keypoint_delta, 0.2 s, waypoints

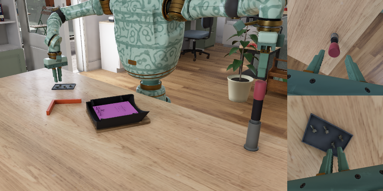R -461 484 1465, 1 100 0, -74 0 -67, 12. L 358 252 844, -1 100 0, 35 0 94, 52. Base. Camera 1284, 0 37 93, 100 0 0

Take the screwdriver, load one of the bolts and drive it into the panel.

R500500500 L502503497504500499501501500
